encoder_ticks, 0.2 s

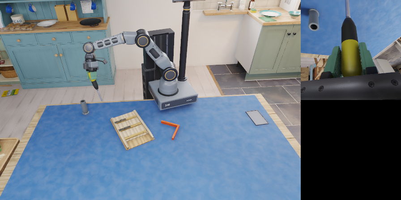R joints 100 28 74 23 75 136, 38 -531 331, 35 -13 -93, 83 50 24, 32. Torso joints 475. Base. Camera 1340 -518 1085, -76 22 -61, 30 95 -3
3183,2365,2889,2310,2901,3600,32,475,0,0,2048

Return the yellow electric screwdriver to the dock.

3185,2413,2784,2250,2882,3679,0,475,0,0,2048
